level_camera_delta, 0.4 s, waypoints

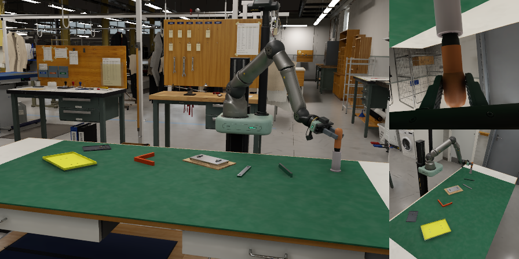R 662 366 1723, 56 30 -77, 81 0 59, 35. Base. Camera 532, 0 20 98, 100 -1 0

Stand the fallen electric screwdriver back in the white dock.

R500506500500500500467
